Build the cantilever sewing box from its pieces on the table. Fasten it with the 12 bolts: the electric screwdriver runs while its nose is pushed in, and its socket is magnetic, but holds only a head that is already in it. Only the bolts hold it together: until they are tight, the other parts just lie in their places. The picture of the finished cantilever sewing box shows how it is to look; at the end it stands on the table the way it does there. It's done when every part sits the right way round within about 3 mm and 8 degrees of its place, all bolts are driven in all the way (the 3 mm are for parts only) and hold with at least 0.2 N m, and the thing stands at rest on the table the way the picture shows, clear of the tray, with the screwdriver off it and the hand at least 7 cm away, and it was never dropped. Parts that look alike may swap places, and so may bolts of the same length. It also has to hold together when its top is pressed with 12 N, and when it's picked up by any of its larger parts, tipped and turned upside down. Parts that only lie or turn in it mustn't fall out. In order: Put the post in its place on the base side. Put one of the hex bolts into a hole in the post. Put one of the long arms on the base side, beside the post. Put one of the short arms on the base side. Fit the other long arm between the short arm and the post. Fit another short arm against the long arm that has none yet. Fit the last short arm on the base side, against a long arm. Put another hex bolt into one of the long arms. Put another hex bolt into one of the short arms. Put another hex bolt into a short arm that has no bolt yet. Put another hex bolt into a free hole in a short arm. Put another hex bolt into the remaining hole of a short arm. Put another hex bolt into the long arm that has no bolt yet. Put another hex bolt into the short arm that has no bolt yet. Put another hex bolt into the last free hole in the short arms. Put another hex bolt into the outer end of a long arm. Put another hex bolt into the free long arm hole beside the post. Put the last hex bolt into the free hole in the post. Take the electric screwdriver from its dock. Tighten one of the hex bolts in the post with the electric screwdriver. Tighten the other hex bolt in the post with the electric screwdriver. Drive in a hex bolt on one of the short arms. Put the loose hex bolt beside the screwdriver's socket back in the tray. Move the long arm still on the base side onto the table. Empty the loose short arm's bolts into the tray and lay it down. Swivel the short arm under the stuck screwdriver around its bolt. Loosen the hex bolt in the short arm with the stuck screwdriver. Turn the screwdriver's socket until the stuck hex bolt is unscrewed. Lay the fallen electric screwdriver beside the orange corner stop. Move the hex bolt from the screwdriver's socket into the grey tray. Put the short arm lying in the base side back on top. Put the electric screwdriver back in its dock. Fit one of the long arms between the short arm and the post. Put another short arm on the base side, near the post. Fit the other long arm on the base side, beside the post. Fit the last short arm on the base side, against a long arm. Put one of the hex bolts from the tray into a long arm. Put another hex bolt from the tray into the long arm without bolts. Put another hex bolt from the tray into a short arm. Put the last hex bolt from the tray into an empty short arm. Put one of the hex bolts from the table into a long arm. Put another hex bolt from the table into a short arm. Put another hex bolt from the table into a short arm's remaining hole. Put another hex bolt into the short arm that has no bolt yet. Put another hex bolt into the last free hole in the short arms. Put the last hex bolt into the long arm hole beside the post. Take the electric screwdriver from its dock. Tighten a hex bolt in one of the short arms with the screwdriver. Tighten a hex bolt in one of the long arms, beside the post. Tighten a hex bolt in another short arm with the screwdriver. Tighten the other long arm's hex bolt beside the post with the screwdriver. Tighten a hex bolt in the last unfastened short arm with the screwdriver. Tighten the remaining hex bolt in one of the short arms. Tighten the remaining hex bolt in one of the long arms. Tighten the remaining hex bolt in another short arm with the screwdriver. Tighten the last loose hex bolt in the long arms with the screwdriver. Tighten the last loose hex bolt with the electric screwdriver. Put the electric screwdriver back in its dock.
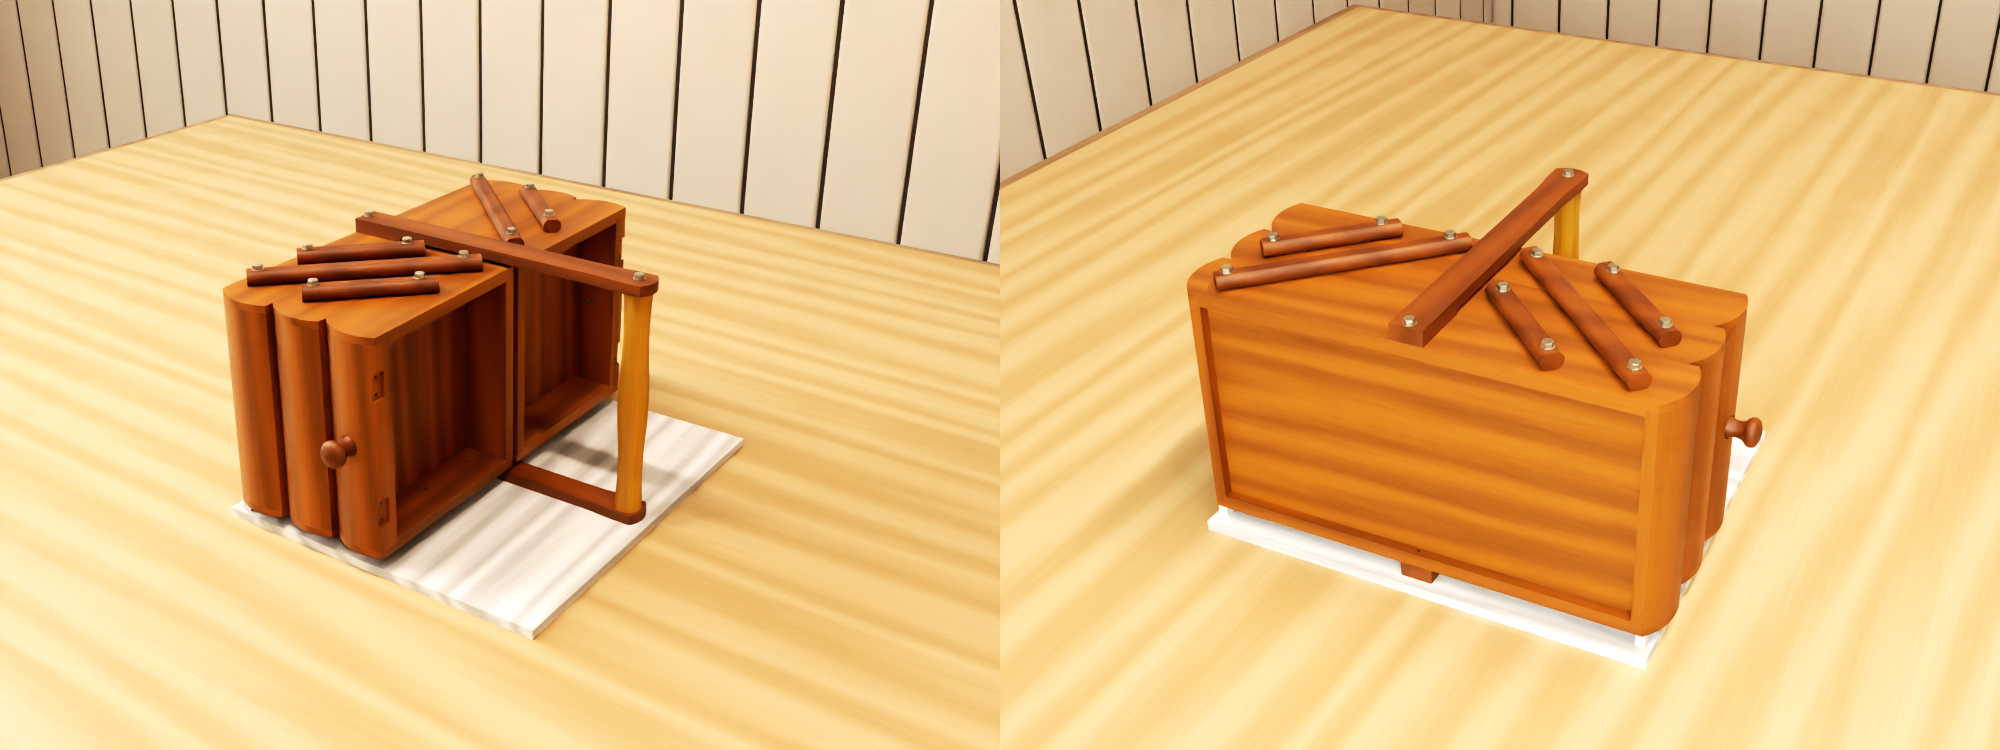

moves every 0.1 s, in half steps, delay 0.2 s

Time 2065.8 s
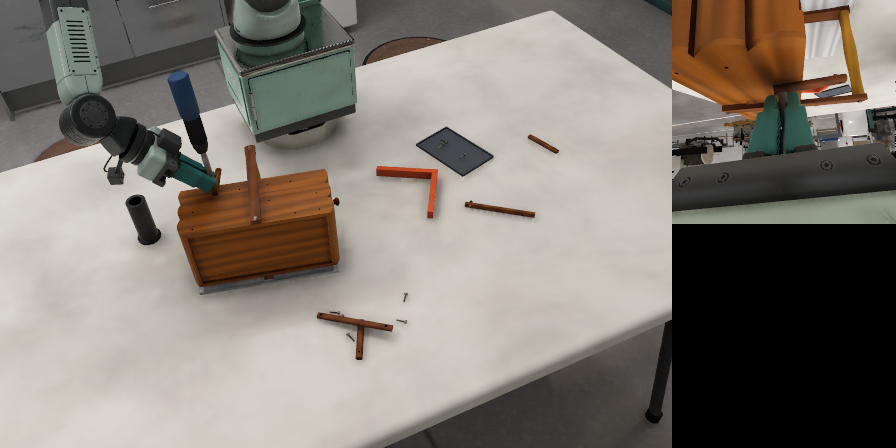C544 R429685471569571514474506596010e385590524

R502500496500466500500
R502500496499466501500
R502498496499466501500
R503498497499466499500
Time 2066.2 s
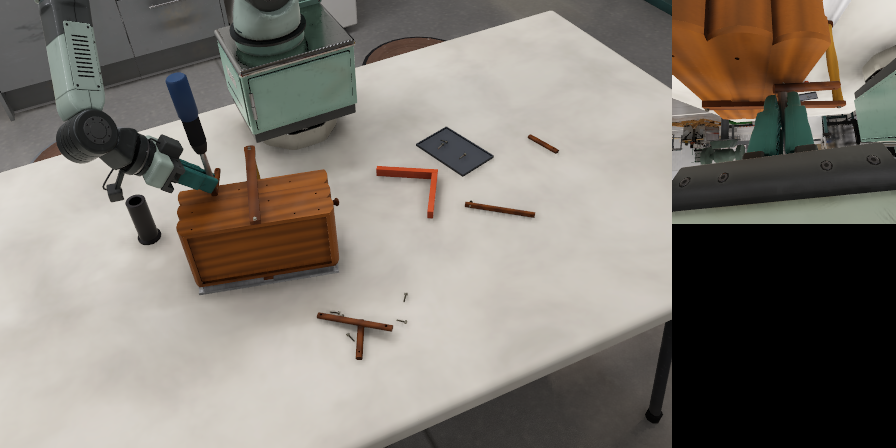C544 R430685471563571532449506586010e388594517

R503498497499466499500
R503498497499466499500
R503498497499464499500
R504498499500466500500
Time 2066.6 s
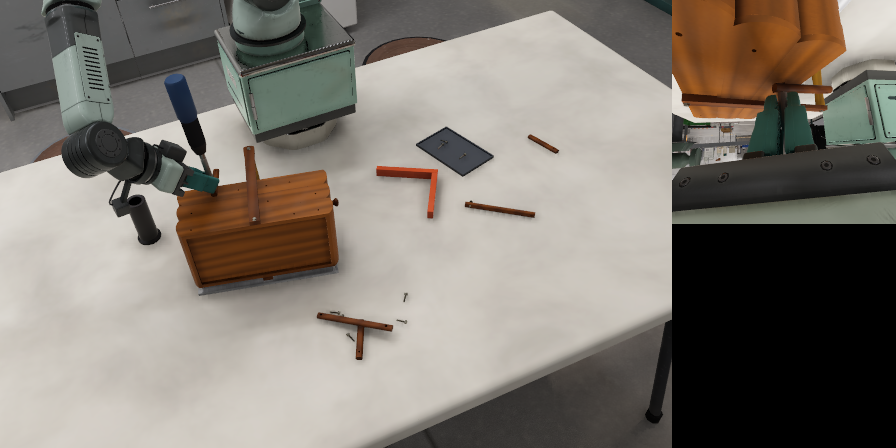C544 R429685471552571547428506569010e392597510

R504500499499468499500
R504500499500464497500
R504500499500464497500
R504500499499466499500
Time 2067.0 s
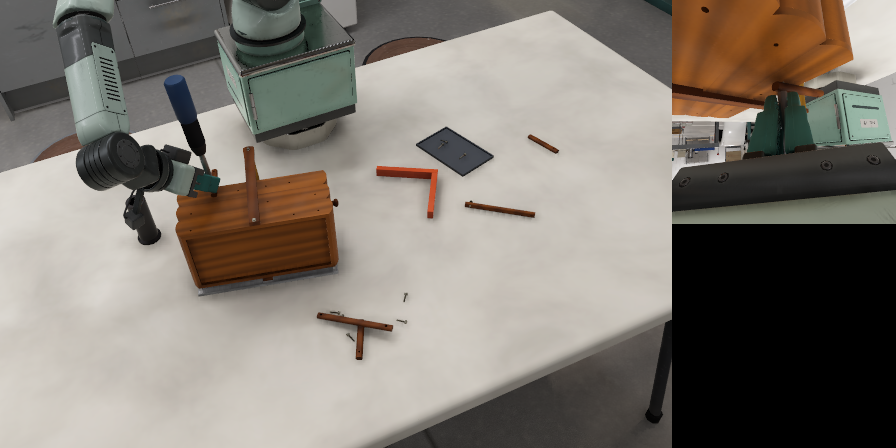C544 R429685471537571560412506547010e397600504

R504500499500464500500
R504500499499472499500
R504500499497488497500
R504500499499496499514
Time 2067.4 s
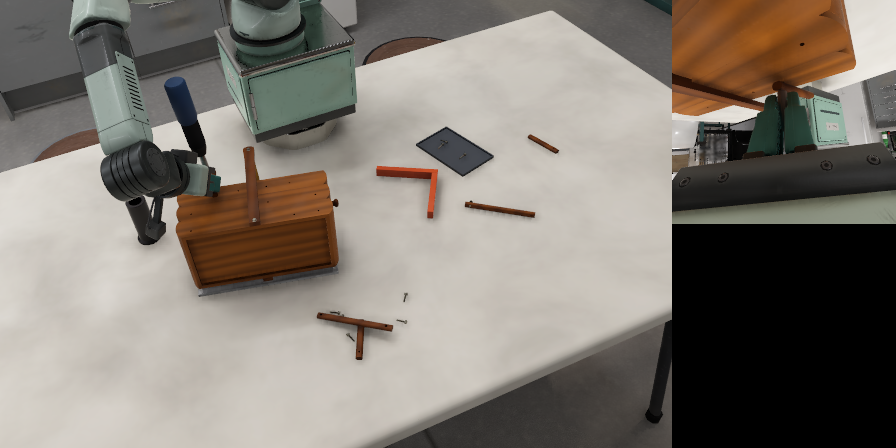C544 R430685471521571567403506525010e402601499

R504500499499498499512
hold
R500500500
R497500500500506503500
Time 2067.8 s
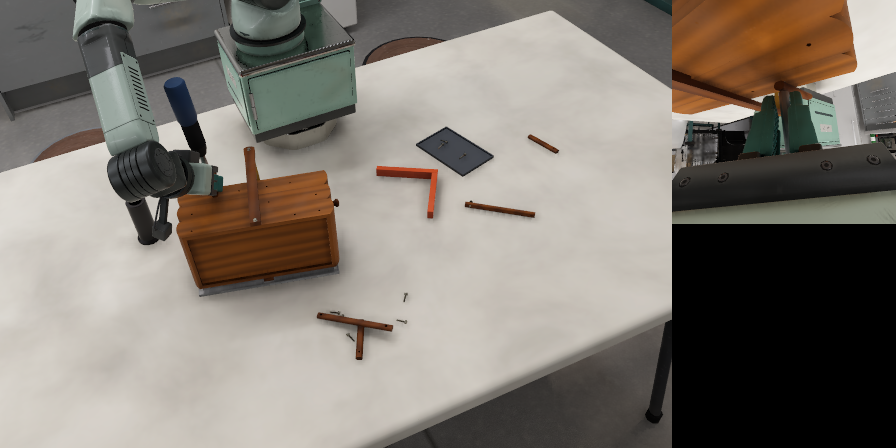C544 R430685471520571567403507522022e403601499

R499500499500520511500
R497500497498530513500
R499500499500534508500
R497500500500534503500
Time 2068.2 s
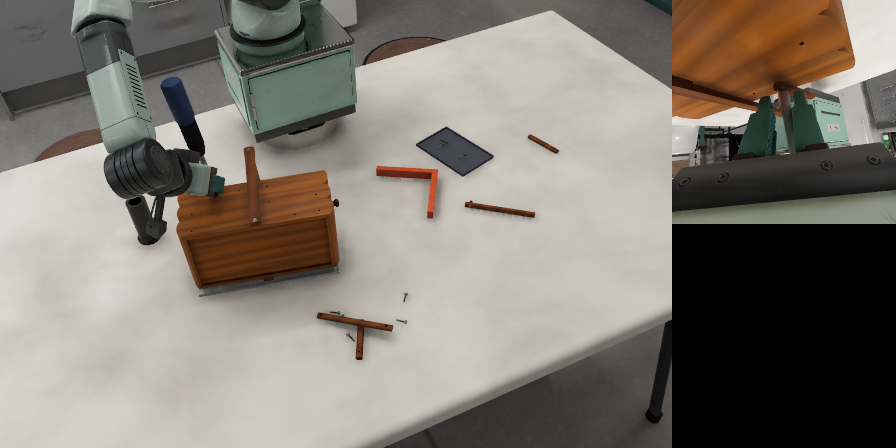C544 R430685470524573564406501534022e402599500

R499500501500532500500
R500500500500532500500
R500500500500532500500
R499498501499534499500
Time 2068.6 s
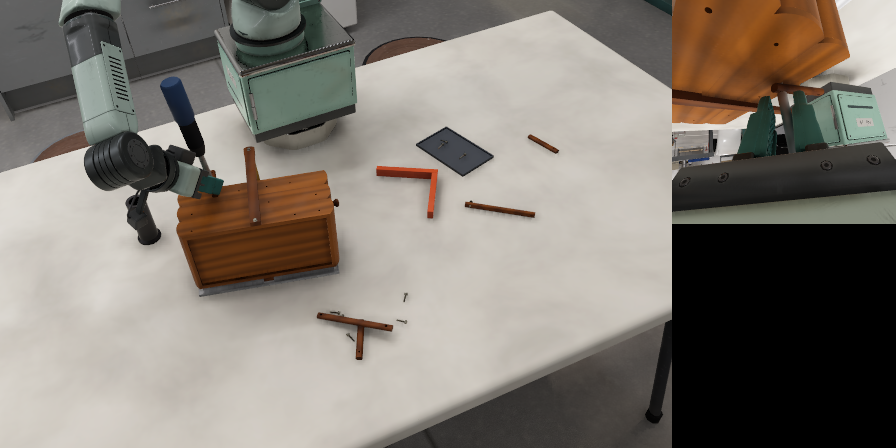C544 R430685470538573556417500556022e398598505

R499498501499534499500
R499500501500534500500
R500500500500532500500
R499500499500534500500
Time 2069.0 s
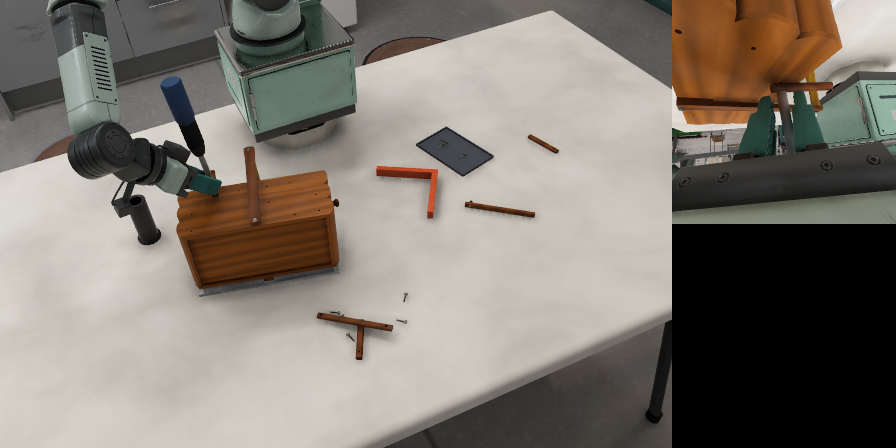C544 R430685470550573546432500573022e394595509

R499500501500532500500
R499500501500532500500
R499500501500532500500
R499500501500532500500
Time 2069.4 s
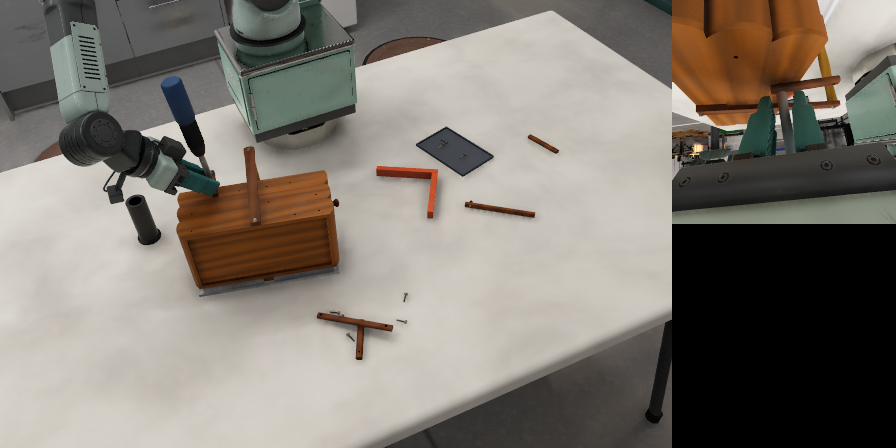C544 R429685470561573531455500589022e389592516

R500500500500534500500
R500500500500534500500
R500500503500532500500
R500500503499532499500
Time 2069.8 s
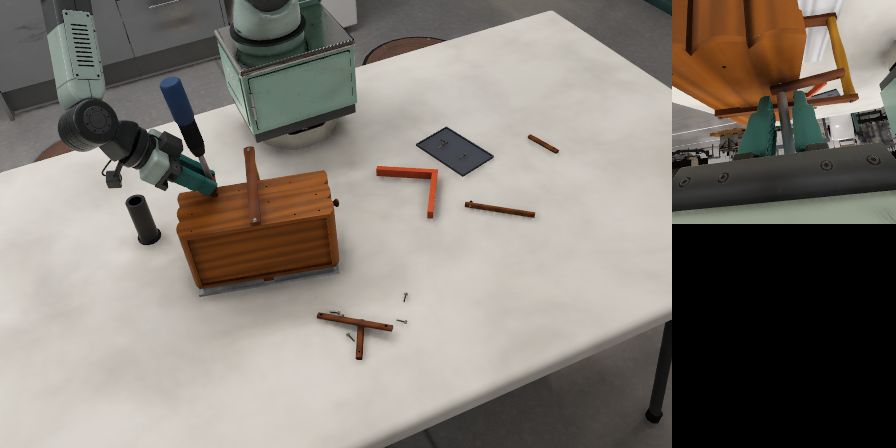C544 R429685471567573514479500598022e387588523

R500498500499532499500
R500498500500532500500
R501500501500532500500
R499500501500534500500
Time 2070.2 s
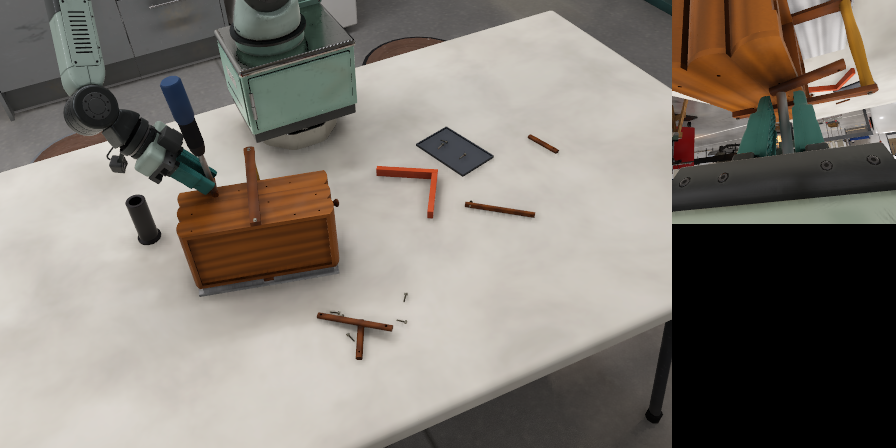C544 R429685471568573498504500600022e385585530

R499500501500534500500
R500500500500532500500
R500500500500532500500
R501500501500532500500
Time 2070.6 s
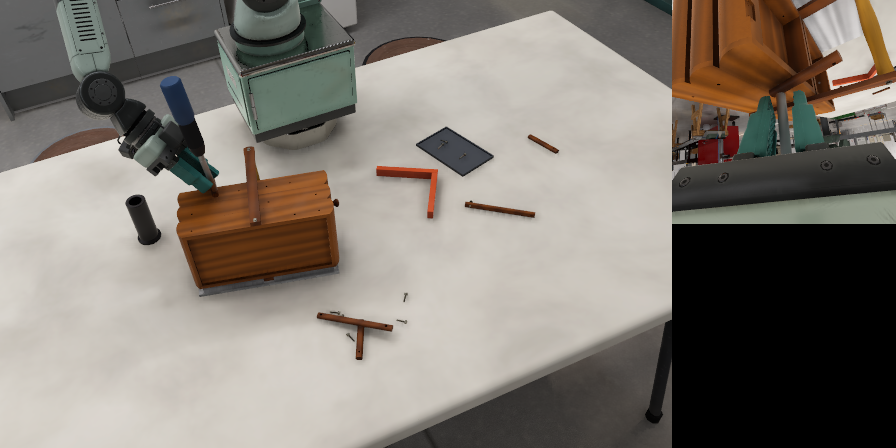C544 R429685471565573480529500596022e383582536

R501500501500532500500
R500500503500528500500
hold
R500498500
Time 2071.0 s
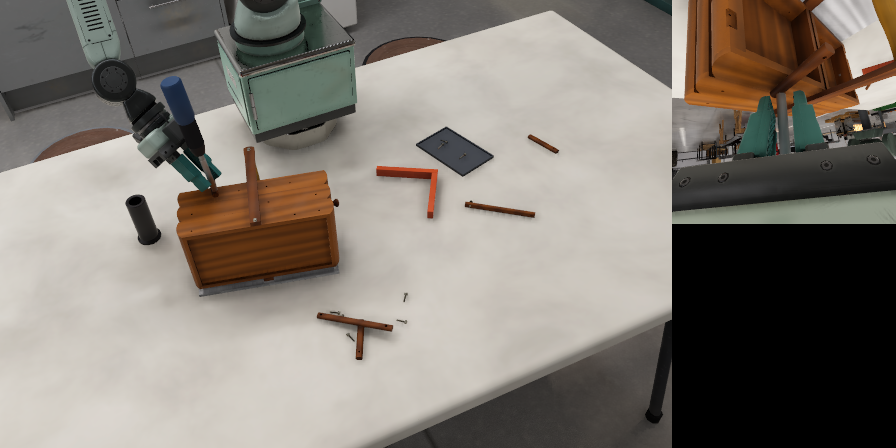C544 R429685471559573466550500586022e382580542

R501498499500500500500
hold
R500500500
Re488510508
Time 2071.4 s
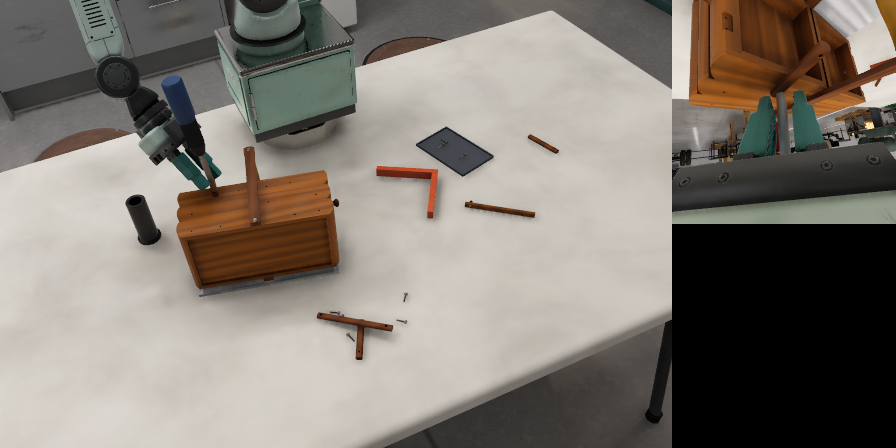C544 R429685471558573465552500586022e382580543

hold
hold
hold
hold
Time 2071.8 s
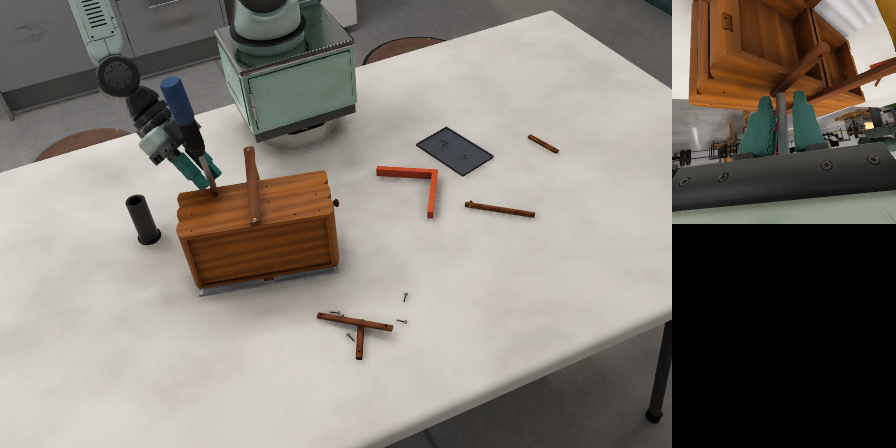C544 R429685471558573465552500586022e380581544

hold
hold
hold
hold
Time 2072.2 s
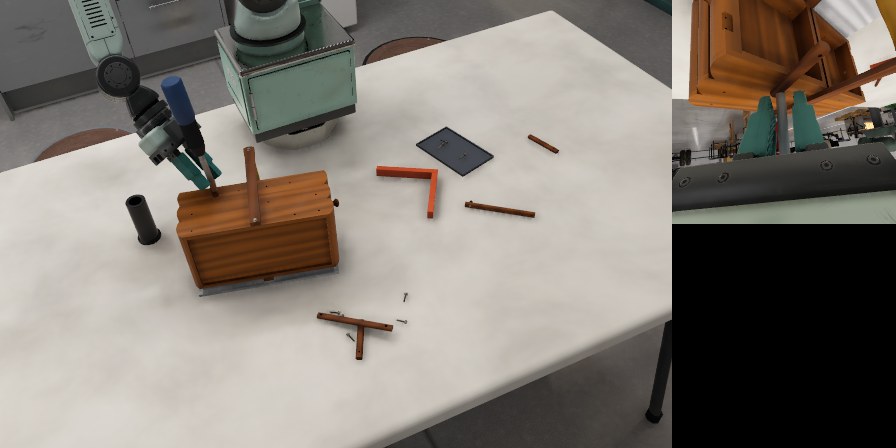C544 R429685471558573465552500586022e380581544

hold
hold
hold
hold
